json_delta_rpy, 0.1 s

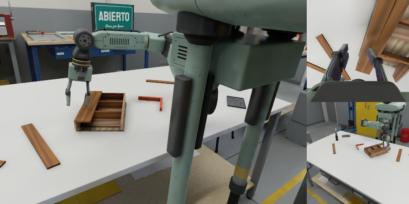R 646 222 104, 6 16 -99, -25 -95 -17, 53. Base. Camera -175 423 460, 75 -53 -40, -55 -83 5

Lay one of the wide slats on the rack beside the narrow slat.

{"arm": {"position": {"x": -4.8, "y": 21.7, "z": -2.6}, "rotation": {"roll": -0.5, "pitch": -0.2, "yaw": 3.8}, "grip": 0.46}}
